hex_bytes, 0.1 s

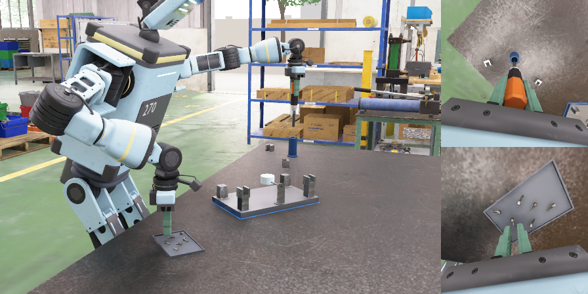R -147 528 1277, 0 100 0, 7 0 -100, 13. L 335 263 2231, 0 100 0, 29 0 -96, 30. Base. Camera 558, 0 22 97, 100 0 0

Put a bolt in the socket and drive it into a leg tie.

800800800800800800E2A800800800800800800FFF800800800
